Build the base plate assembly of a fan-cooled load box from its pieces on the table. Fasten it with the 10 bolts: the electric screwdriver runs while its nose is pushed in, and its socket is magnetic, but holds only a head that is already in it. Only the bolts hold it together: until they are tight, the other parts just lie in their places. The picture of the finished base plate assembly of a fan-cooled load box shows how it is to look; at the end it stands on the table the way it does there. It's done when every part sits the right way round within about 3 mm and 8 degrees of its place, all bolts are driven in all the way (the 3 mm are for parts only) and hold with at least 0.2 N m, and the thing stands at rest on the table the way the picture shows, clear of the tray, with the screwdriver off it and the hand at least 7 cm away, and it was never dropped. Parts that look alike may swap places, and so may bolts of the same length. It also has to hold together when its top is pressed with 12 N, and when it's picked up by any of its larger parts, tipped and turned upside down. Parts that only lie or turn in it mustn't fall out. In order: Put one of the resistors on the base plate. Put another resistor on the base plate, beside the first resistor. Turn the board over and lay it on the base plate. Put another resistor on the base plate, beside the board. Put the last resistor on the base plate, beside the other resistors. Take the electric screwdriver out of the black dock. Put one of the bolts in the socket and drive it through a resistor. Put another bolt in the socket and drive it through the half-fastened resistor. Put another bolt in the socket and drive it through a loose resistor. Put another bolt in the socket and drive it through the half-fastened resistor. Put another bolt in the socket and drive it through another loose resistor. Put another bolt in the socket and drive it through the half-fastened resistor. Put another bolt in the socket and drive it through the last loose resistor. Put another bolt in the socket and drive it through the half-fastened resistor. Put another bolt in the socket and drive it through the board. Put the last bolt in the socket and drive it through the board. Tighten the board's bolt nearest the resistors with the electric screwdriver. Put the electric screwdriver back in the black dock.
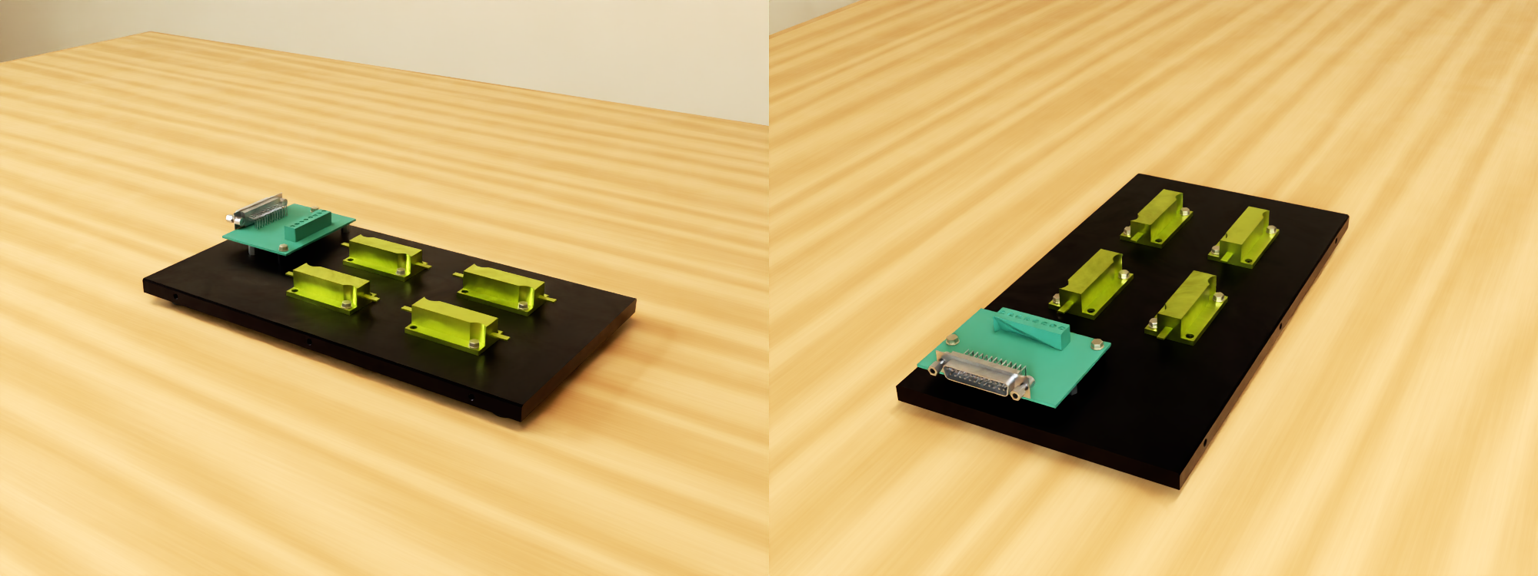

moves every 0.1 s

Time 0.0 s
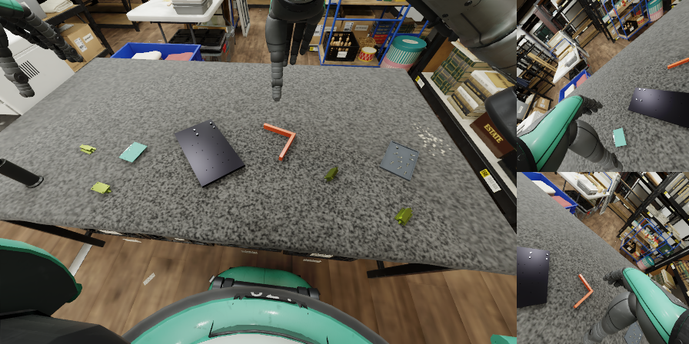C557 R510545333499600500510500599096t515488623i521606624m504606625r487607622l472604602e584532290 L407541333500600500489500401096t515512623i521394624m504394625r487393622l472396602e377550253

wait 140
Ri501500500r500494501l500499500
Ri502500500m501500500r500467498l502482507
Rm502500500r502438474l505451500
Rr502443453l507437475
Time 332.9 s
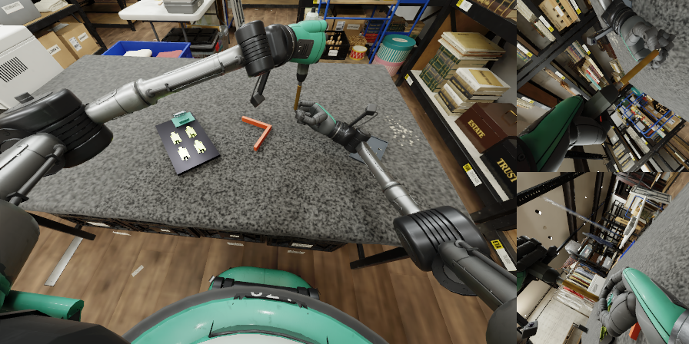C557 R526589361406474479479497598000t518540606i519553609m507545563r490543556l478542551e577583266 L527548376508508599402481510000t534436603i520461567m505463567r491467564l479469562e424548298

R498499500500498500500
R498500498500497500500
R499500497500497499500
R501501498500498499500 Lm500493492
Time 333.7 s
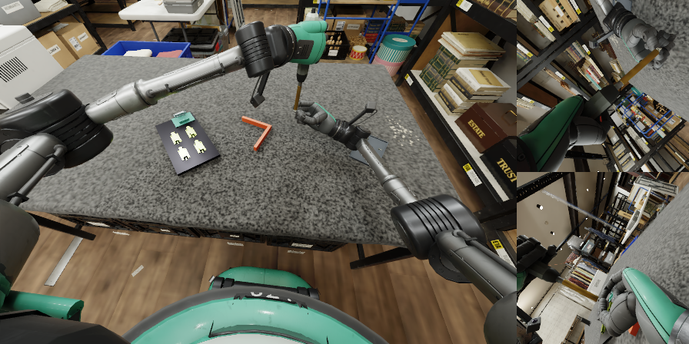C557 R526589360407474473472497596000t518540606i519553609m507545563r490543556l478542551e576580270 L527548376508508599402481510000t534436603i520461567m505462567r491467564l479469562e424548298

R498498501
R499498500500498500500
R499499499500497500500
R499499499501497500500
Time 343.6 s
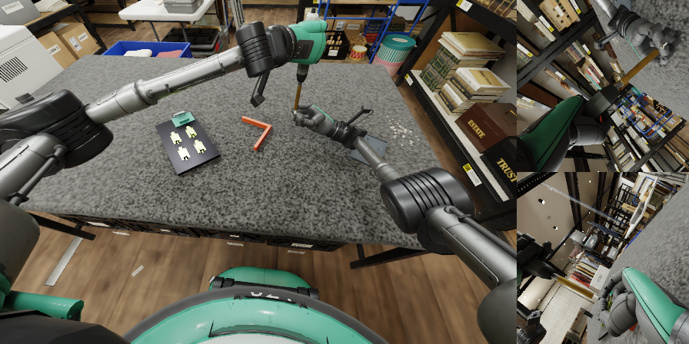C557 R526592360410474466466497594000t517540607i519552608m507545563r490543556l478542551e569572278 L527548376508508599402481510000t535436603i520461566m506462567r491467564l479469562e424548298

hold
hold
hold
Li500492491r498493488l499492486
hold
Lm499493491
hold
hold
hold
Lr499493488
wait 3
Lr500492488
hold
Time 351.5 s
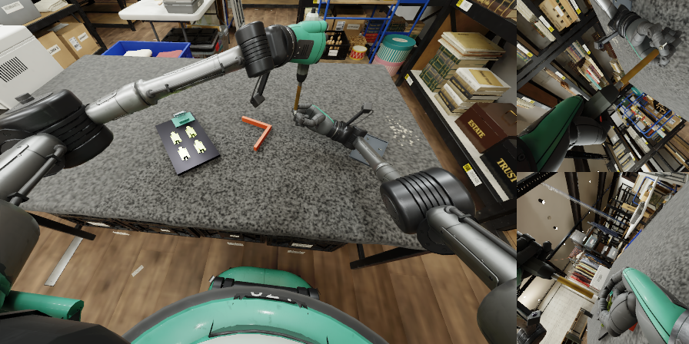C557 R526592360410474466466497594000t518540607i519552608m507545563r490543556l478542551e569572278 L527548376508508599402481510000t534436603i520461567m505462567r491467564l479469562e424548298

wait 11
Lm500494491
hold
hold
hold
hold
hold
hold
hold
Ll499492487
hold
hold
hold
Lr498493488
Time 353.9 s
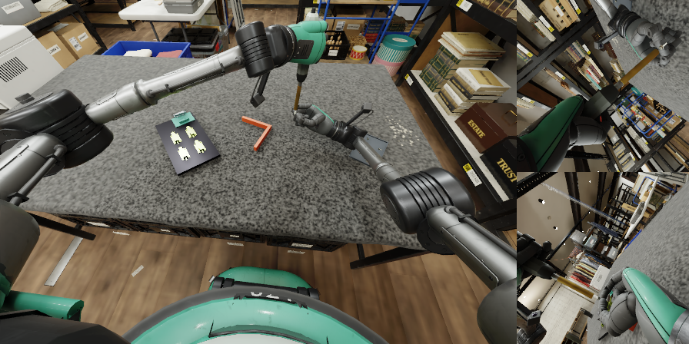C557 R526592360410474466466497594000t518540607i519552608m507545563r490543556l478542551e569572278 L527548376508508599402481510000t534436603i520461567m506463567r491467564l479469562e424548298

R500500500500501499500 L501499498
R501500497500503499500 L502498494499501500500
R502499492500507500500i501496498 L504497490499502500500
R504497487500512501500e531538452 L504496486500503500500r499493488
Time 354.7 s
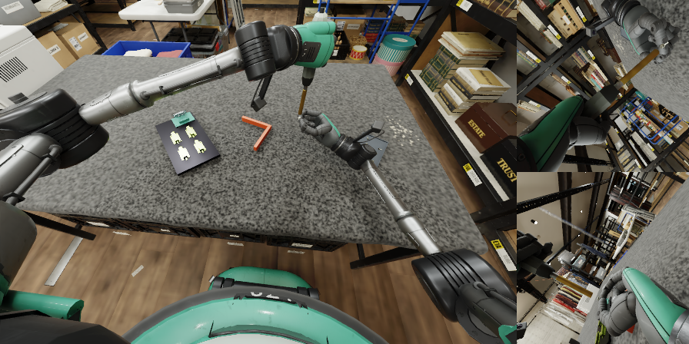C557 R528590352403475497498497600000t518541607i520553609m507545563r490543556l478542551e584591249 L531545367514508599403481516000t534436603i520461567m506463567r490467564l479469562e423548298

R502496482500517501500 L503495486
R501497487500512501500 L502498489500502499500r500493488
R501498492500507500500 L502499493
L501500497
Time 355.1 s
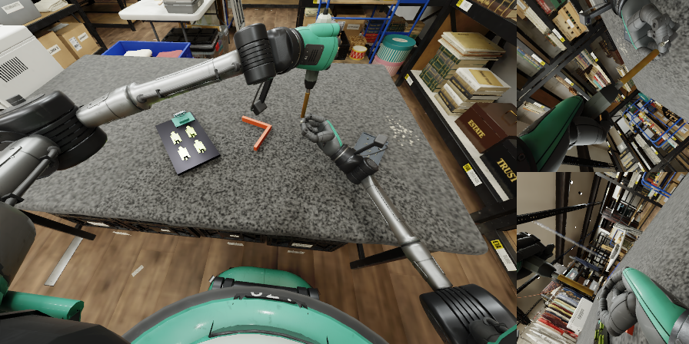C557 R529589348404475512513497599000t517541607i519553609m507545563r490543556l478542551e585596236 L532545363517507598403482518000t534436603i520461567m506462567r491467564l479469562e422548298

hold
R500500500500500501500
hold
hold
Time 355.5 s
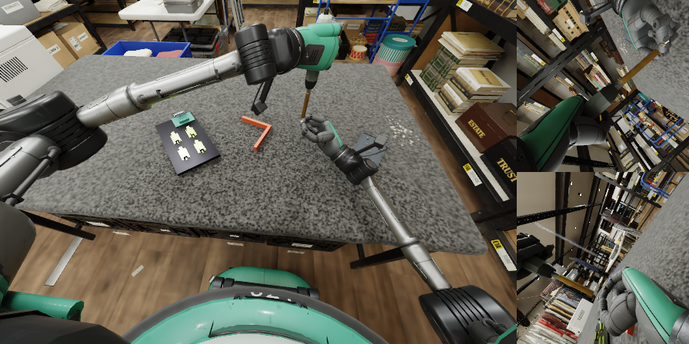C557 R529589347404474512513498599000t517541607i519553609m507545563r490543556l478542551e585596235 L532545363517507598403482518000t534436603i520461567m506462567r491467564l479469562e422548298

Lr499493488
Rt501505496
hold
hold
Ll500492486
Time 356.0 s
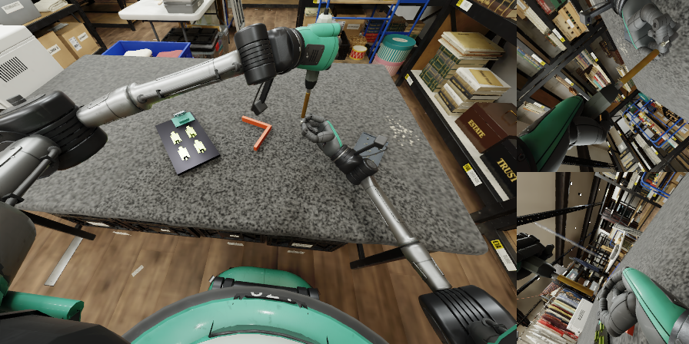C557 R529589348404474512513498599000t517541606i520553609m507545563r490543556l478542551e585596235 L532545363517507598403482518000t534436603i520461567m506462567r491467564l479469562e422548298

hold
Ri500495497 Lm499494491
Rt502505497
Ll499492486
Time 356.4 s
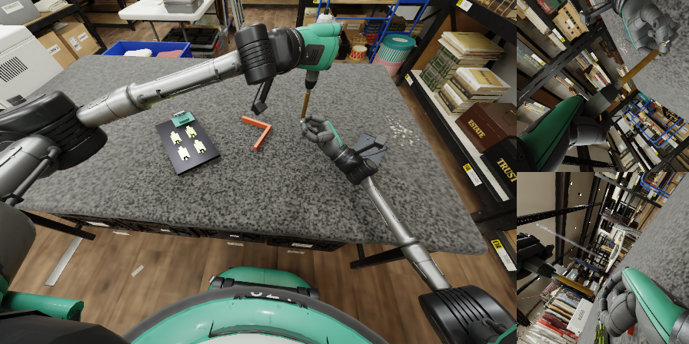C557 R529589348404474512513498599000t517541606i519553609m507545563r490543556l478542551e585596235 L532545363517507598403482518000t534436603i520461567m505463567r491467564l479469562e422548298

hold
Rt501505498
hold
R500499499500501500500
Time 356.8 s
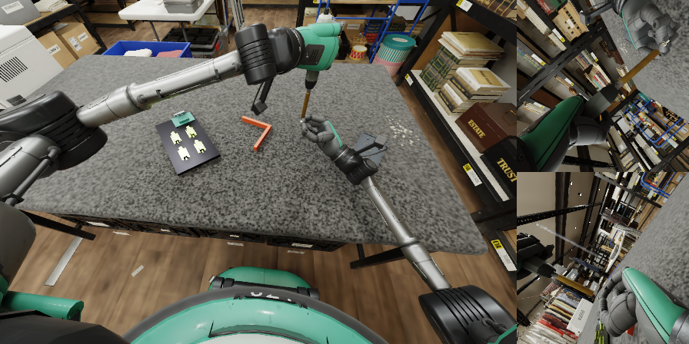C557 R529589348404474512513498599000t518541606i519553609m507545563r490543556l478542551e585596235 L532545363517507598403482518000t534436603i520461567m505463567r491467564l479469562e422548298

R500498500501507500500 L499499499499499501500
R500498501501513500500 L499499499499498500500
R500498500500517500500 L499498498500497500500m500493491
R500498499500519500500 L499499498500497500500
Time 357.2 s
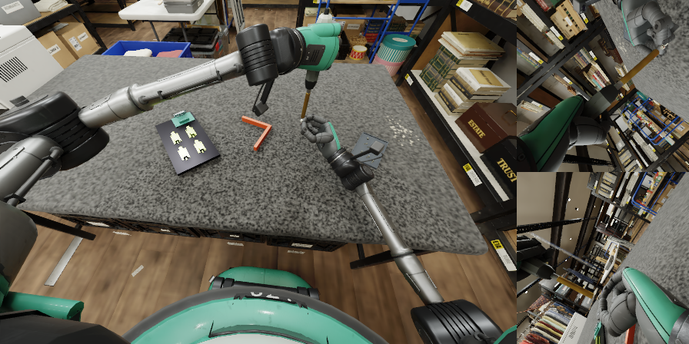C557 R529589348408475529531497595000t518541606i519553609m507545563r490543556l478542551e581599230 L531545363514507599403482515000t534436603i520461567m505462567r491467564l479469562e422549298

R499498498500519500500 L499499499500497500500
R499499498500518500500 L498499500499497500500
R499499499500512500500
hold
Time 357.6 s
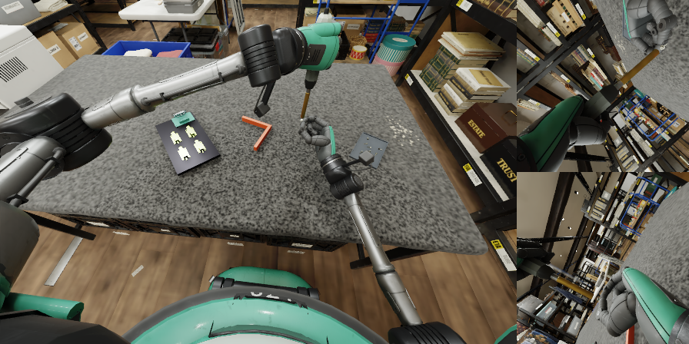C557 R530588349416475547550497587000t518541606i519553609m507545563r490543556l478542551e569603222 L531545363511508599402482512000t534436603i520461567m505462567r491467564l479469562e423549298

hold
hold
hold
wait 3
Li501492490
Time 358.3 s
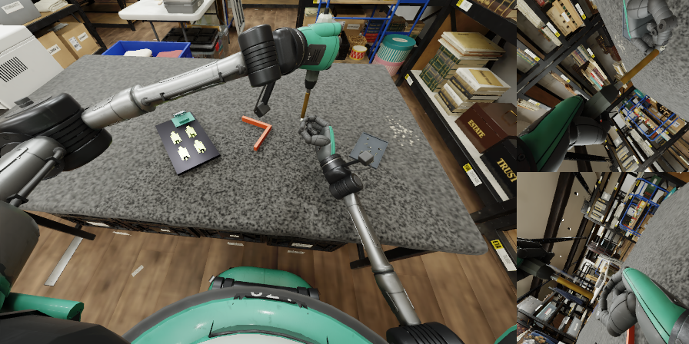C557 R530589349416475547550497587000t518541606i519553609m507545563r490543556l478542551e569603222 L531545363511508599402482512000t534436603i520461567m505462567r491467564l479469562e423549298

hold
hold
Ri501495496
Lr498493488
hold
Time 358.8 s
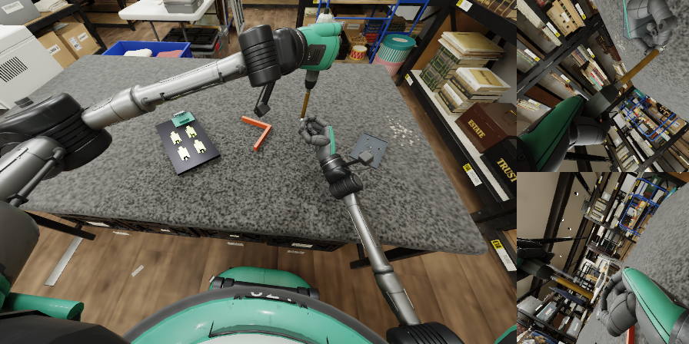C557 R530589349416475547550497587000t518541606i519553608m507545563r490543556l478542551e569603222 L531545363511508599402482512000t534436603i520461566m505462567r490467564l479469562e423549298

hold
Lr499493488
hold
hold
R500497499 Lm500493491
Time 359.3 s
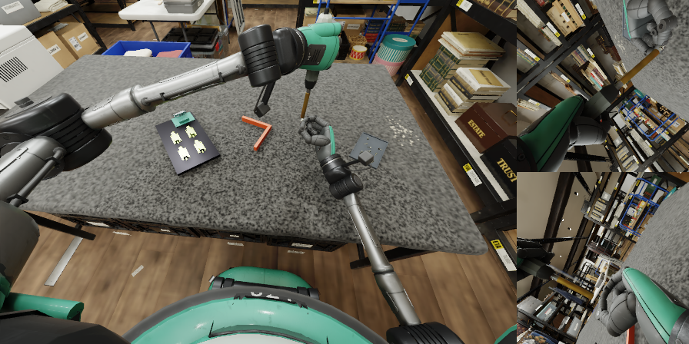C557 R530589349416475547550497587000t518540607i519552608m507545563r490543556l478542551e569603222 L531545363511508599402482512000t534436603i520461566m505462567r490467564l479469562e423549298

R500494497500498500500 Ll499492486
R500492497500497500500
R500493498
R499495500500499500500
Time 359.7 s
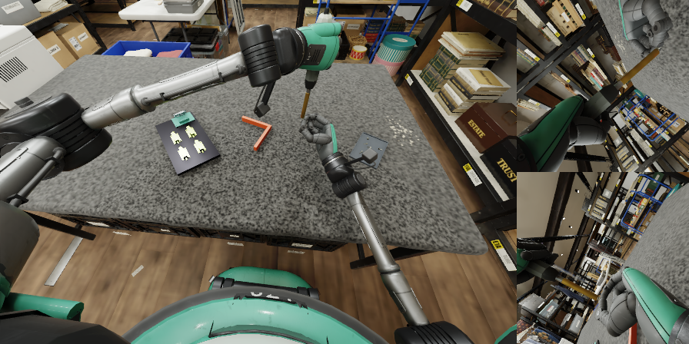C557 R530586348414475545547497588000t518540607i519552608m507545563r490543556l478542551e572602222 L531545363511508599402482512000t534436603i520461566m506462567r490467564l479469562e423549298

R499497500
R499497500 Lr500493488
R500497500 Li501492491
hold
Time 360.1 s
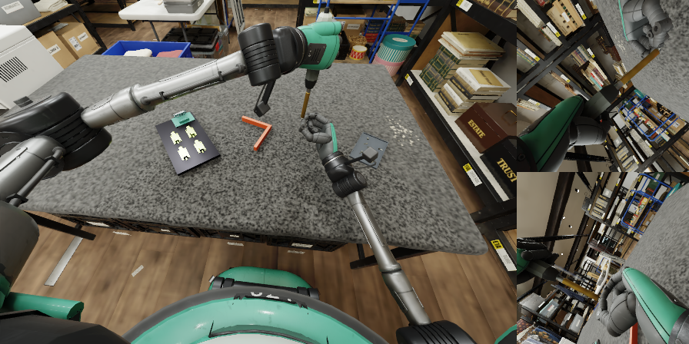C557 R529586348414475545547497588000t517540607i519552608m507545563r490543556l478542551e573602223 L531544363511508599402482512000t534436603i520461566m506462567r491467564l479469562e423549298

R500498500
L500501499
hold
hold
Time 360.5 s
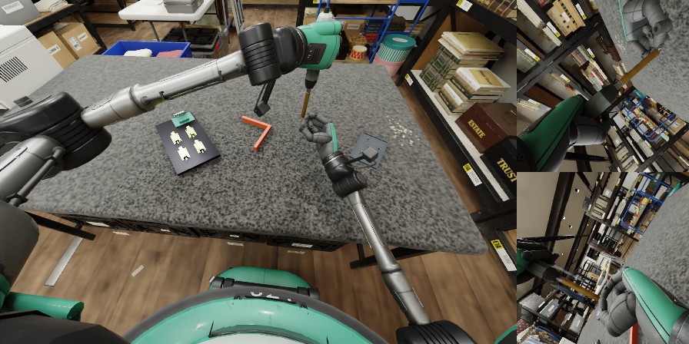C557 R529586348414475545547497588000t517540607i519552608m507545563r490543556l478542551e573602223 L531544363511508599402482512000t535436603i520461567m506462567r491467564l479469562e423549298

R500498500t502505497
R500498501 Lr499493488
R500498500500501500500
R499499499500502500500i501495498 Ll499492485
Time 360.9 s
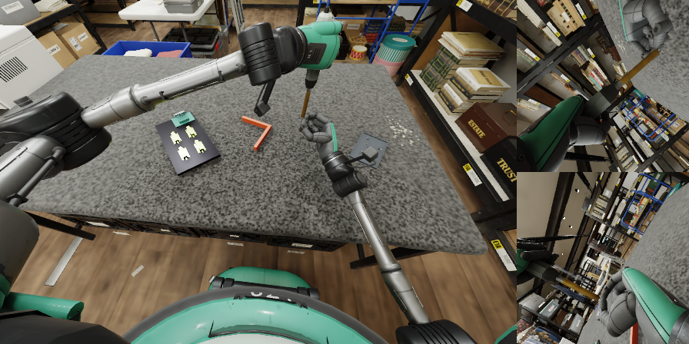C557 R529586348415474545547497588000t517540606i519552608m507545563r490543556l478542551e572602223 L531544363511508599402482512000t535436603i520461567m506462567r491467564l479469562e423549298

R499499498500502500500
R499499497500502500500
R500499498500502500500
R501499499500503500500 Lm500493492
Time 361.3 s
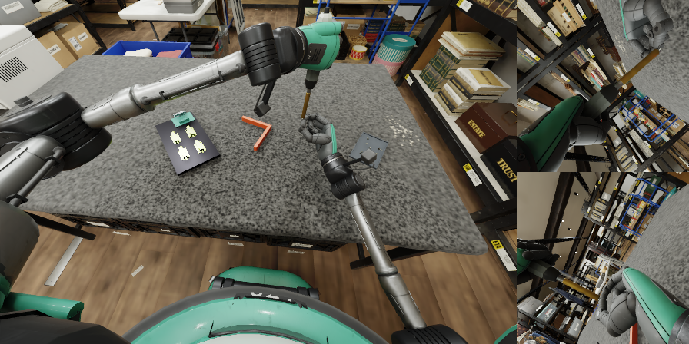C557 R529586348416474548550497587000t518540607i519552608m507545563r490543556l478542551e570603221 L531545363511509599402482512000t535436603i520461567m506463567r491467564l479469561e423549298

R502499500500503500500
R501499501500503500500
hold
R499499500500502499500
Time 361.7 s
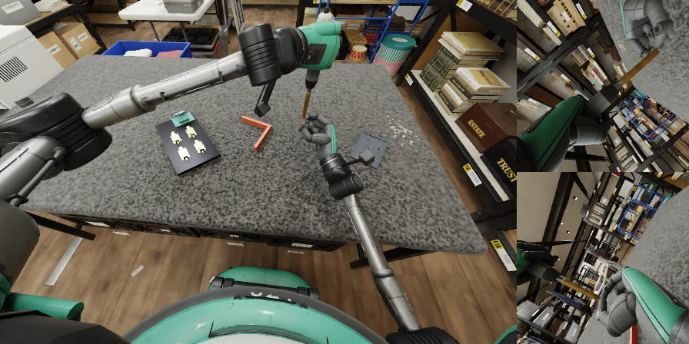C557 R530586348418474551553497585000t518540607i519552608m507545563r490543556l478542551e568603221 L531545363511508599402482512000t535436603i520461567m506462567r491467564l479469561e423549298

R499499499500503499500
R498498499500503500500 Li500492490
R499498499500503500500
R499498499500502500500
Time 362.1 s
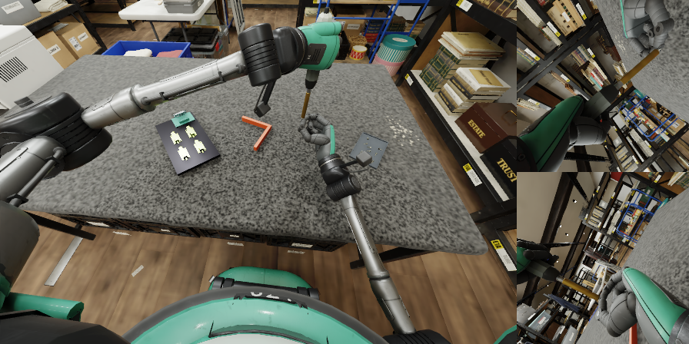C557 R529586348420475554556497583000t518540607i519552608m507545563r490543556l478542551e565604219 L531545363511508599402482512000t534436603i520461567m506462567r491467564l479469561e423549298

R500498499500502500500
R501498499500502500500 Ll500492486
hold
R499499500
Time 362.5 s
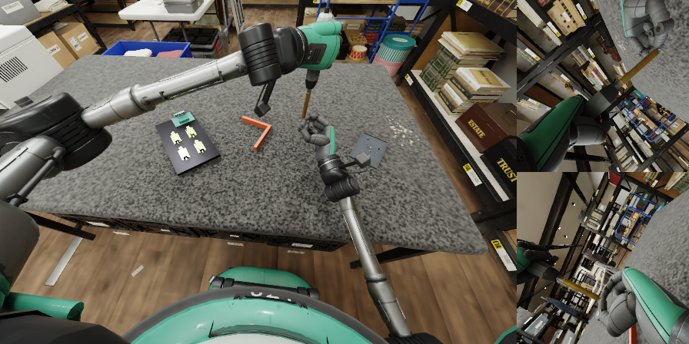C557 R530586348421475556559497581000t518540607i519552608m507545563r490543556l478542551e563604218 L531544363511509599402482512000t534436603i520461567m506462567r491467564l479469561e423549298

R499500500
R499502500i501496498
Lm500494491l499492486
R500501499
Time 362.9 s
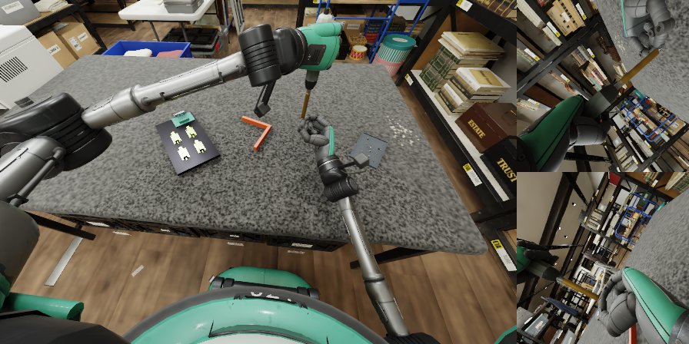C557 R529586348421475556558497581000t518540607i520552608m507545563r490543556l478542551e562604219 L531545363511508599402482512000t534436603i520461567m506462567r491467564l479469561e423549298

hold
Li501492491
hold
hold
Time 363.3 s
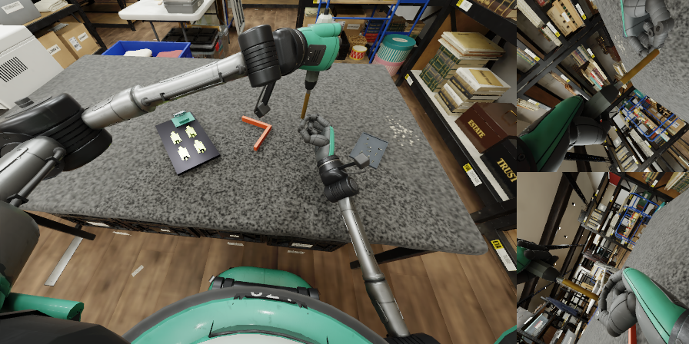C557 R530586348421475556558497581000t518540607i520552608m507545563r490543556l478542551e562604218 L531545363511508599402482512000t534436603i520461566m506463567r491467564l479469561e423549298

hold
R500501500 Lm499493491
hold
hold
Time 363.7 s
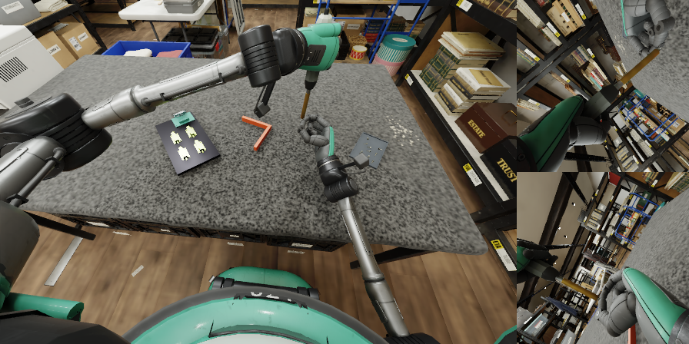C557 R529587348421475556558497581000t518540607i520552608m507545563r490543556l478542551e562604218 L531545363511508599402482512000t534436603i520461567m505463567r491467564l479469561e423549298

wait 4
Lm500493492
R500501500
R500503500
R500505500
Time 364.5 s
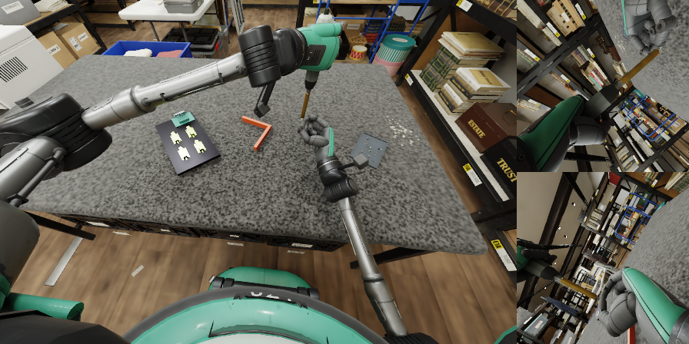C557 R530587348421475556558497581000t518540607i520552608m507545563r490543556l478542551e562604219 L531545363511508599402482512000t534436603i520461567m505462567r491467564l479469561e423549298

R499505499
R499503499
Rt501506496
R500500500
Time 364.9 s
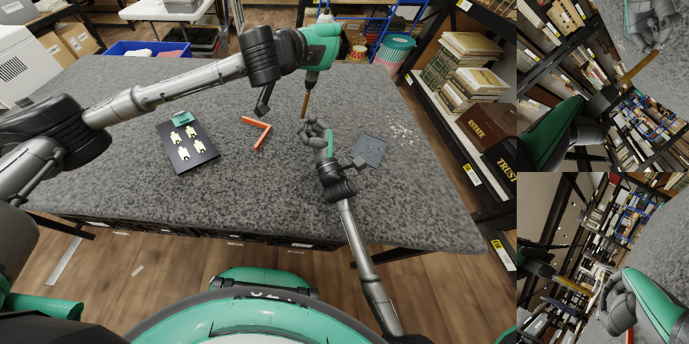C557 R529589348421475556559497581000t518540607i520552608m507545563r490543556l478542551e560604218 L531545363511508599402482512000t534436603i520461567m505462567r491467564l479469561e423549298

Ll500492487
hold
hold
hold
Lr498493488
hold
hold
Lm500494491r499493488
hold
hold
Ll499492487
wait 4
Lr500493488
Ri500497498
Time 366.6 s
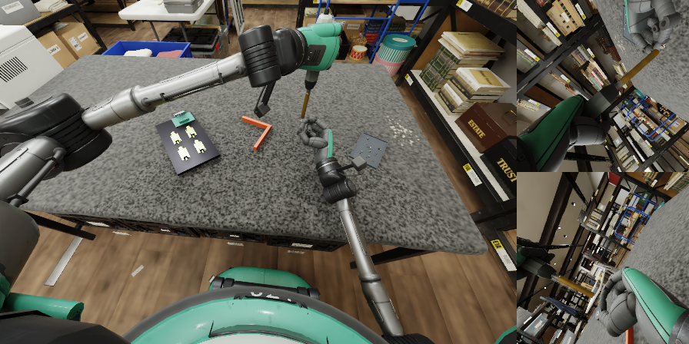C557 R529589348421475556558497581000t518540607i520552608m507545563r490543556l478542551e560604218 L531545363511508599402482512000t534436603i520461567m505463567r491467564l479469562e423549298

hold
Ll499492486
hold
hold
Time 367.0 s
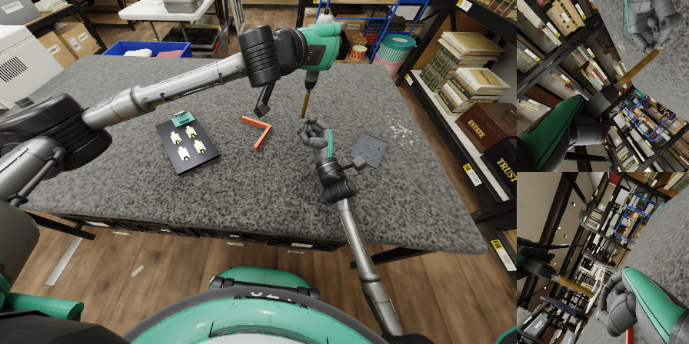C557 R529589348421475556558497581000t518540607i519552608m507545563r490543556l478542551e560604218 L531545363511508599402482512000t534436603i520461566m506463567r491467564l479469562e423549298

Lr499493488
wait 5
Li501492490
hold
hold
hold
hold
Ll500492486
hold
hold
hold
Ll499492486
hold
hold
hold
R500499499500499500500
R500499500500493500500e522498507
R500499501501486500500
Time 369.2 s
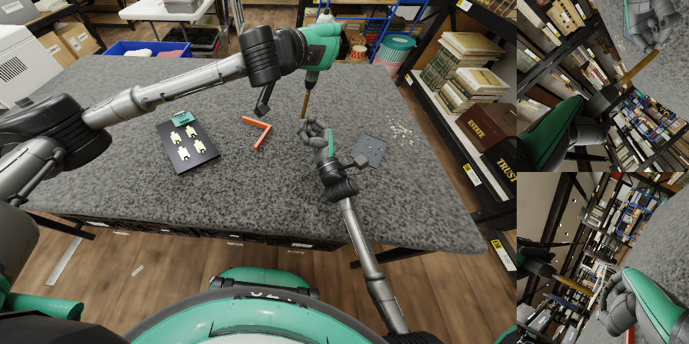C557 R529589348418475551554497584000t518540607i519552608m507545563r490543556l478542551e563604219 L531545363511508599402482512000t534436603i520461566m506463567r491467564l479469562e423549298

R501500502500482500500t501507496
R501500501500481500500e541489521 Lm499493492
R501499501500481500500
R501499501500483500500t501506496
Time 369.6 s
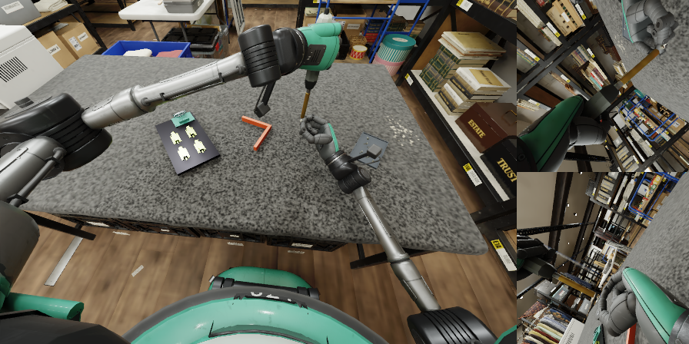C557 R529588348408474528530497595000t518540607i519552608m507545563r490543556l478542551e578600227 L531545363511508599402482512000t534436603i520461566m505462567r491467564l479469562e423549298

hold
R500500499500496499500
Lm500493492
Lr498493488
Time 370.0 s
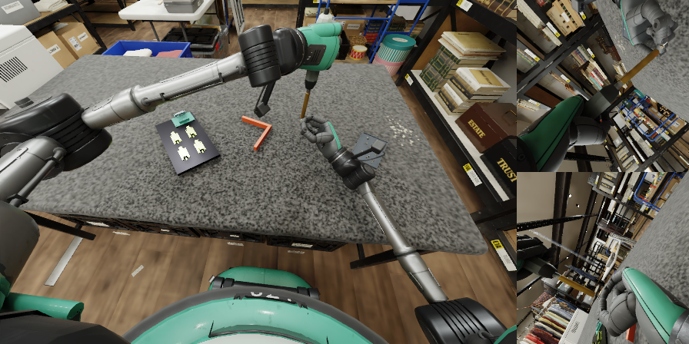C557 R529588347406475523524497597000t518540607i519552608m507545563r490543556l478542551e582598231 L531545363511508599402482512000t534436603i520461566m505462567r490467564l479469562e423549298

R500499500
hold
Lr499493488
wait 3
Ri500497499 Lm500494491
hold
Li500492491
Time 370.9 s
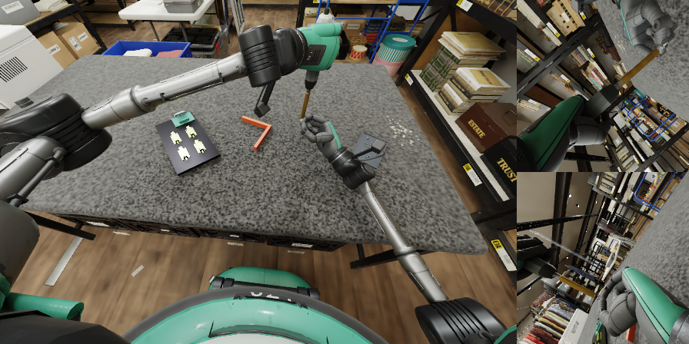C557 R529588348406475523524497597000t518540607i519552608m507545563r490543556l478542551e582598231 L531545363511508599402482512000t534436603i520461566m505463567r490467564l479469562e423549298

hold
Lr500493488
hold
R500499500
R500497500
R501495501 Li501492491
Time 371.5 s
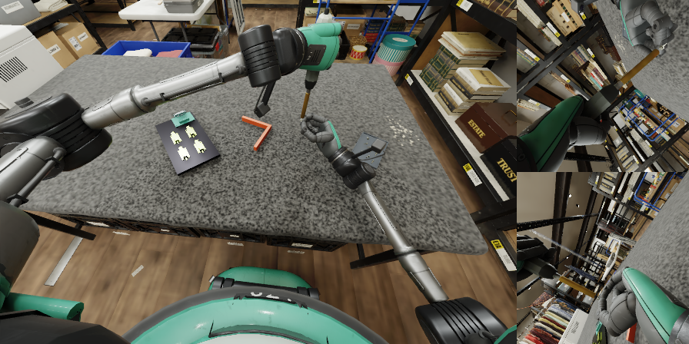C557 R529588348406475523524497597000t518540607i519552608m507545563r490543556l478542551e582598231 L531545363511508599402482512000t534436603i520461567m505463567r491467564l479469562e423549298

R501495500
R500496500 Lr499493488
R500496500
hold
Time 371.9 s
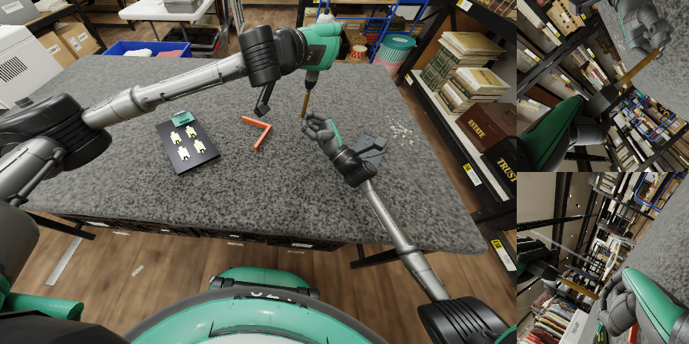C557 R529586348406475523524497597000t518540607i519552608m507545563r490543556l478542551e583598231 L531545363511508599402482512000t534436603i520461567m505463567r491467564l479469562e423549298

hold
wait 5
R500498500
hold
R500498500500499500500
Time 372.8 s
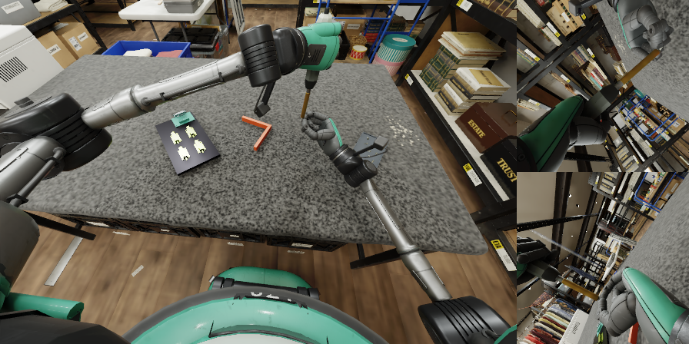C557 R529586348406475523524497597000t518540607i519552608m507545563r490543556l478542551e583598231 L531545363511508599402482512000t534436603i520461567m505463567r491467564l479469562e423549298

R499499500
R499499499500498500500 Li501492490
R499499498500497500500
R501499498500497500500
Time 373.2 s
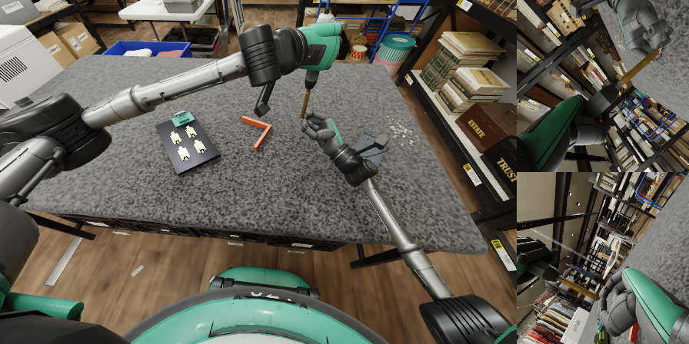C557 R529586348405475520522497598000t518540607i519552608m507545563r490543556l478542551e584597232 L531545363511508599402482512000t534436603i520461567m505463567r491467564l479469562e423549298

R501499499500497500500
R502499500
R501499501500498500500
R500499501500497500500
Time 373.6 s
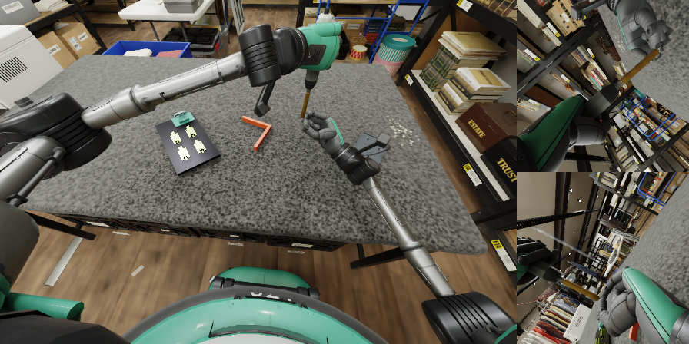C557 R530586348405475517519497598000t518541607i519553609m507545563r490543556l478542551e585597233 L531545363511508599402482512000t534436603i520461567m505463567r491467564l479469562e423549298

R499499502500497500500t501506496i501496498
R499499501500497500500
R499499500
R500500499500498500500t500503499i501495496l500500501 Lm500493492l499492486
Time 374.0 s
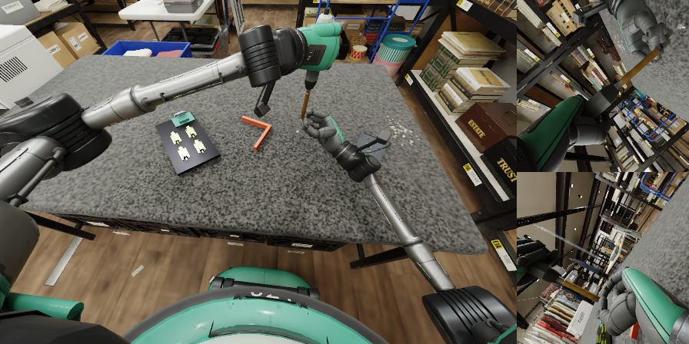C557 R529586348404474514515497599000t518542605i519552609m507545563r490543556l478542551e586596235 L531545363511508599402482512000t534436603i520461566m505463567r491467564l479469562e423549298

R500500499500498500500
R500500499500497500500
R500500499500497500500l501500500
R501500500
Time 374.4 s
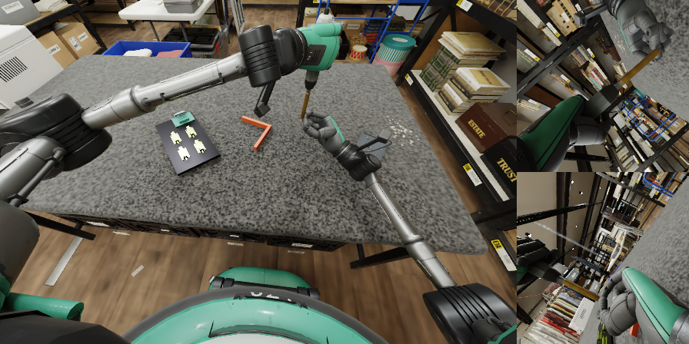C557 R529586348404474510511497599000t518542605i519552608m507545563r490543556l478542551e586595236 L531545363511508599402482512000t534436603i520461566m506462567r491467564l479469562e423549298

R500500500r500500499
R499500500
R499502499
hold
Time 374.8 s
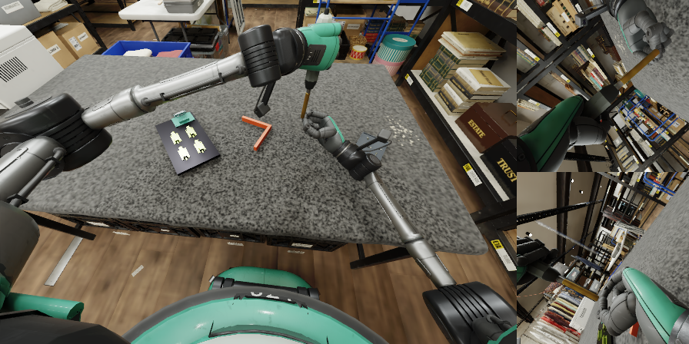C557 R529586348404474510511497599000t518542605i519552608m507545563r490543556l478542551e586595236 L531545363511508599402482512000t534436603i520461566m506462567r491467564l479469562e423549298

hold
hold
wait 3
R500500500
R500502500
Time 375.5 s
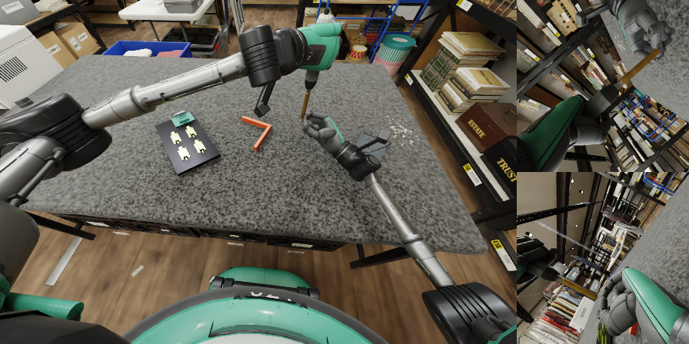C557 R529587348404474510511497599000t518542605i519552608m507545563r490543556l478542551e586595236 L531545363511508599402482512000t534436603i520461566m506462567r491467564l479469562e423549298

R500504500
R500506499
R501506499 Lm499494491
R501504500
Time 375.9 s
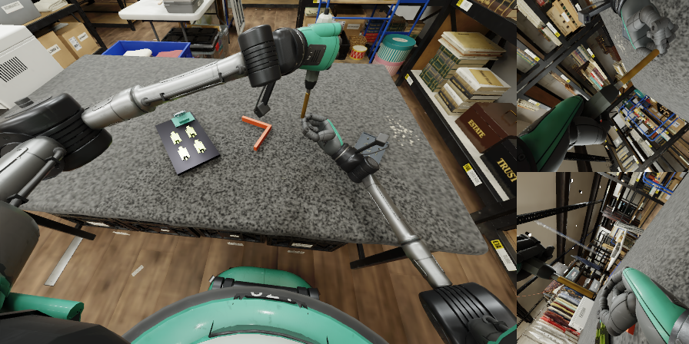C557 R529589348404474510511498599000t518542605i519552608m507545563r490543556l478542551e585596236 L531545363511508599402482512000t534436603i520461566m505462567r491467564l479469562e423549298

R500501500
hold
hold
Li501492491
Lm500493491
hold
Lr498493488
hold
hold
Lr499493488
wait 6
Ll500492485
Lr500493488
Li500492491
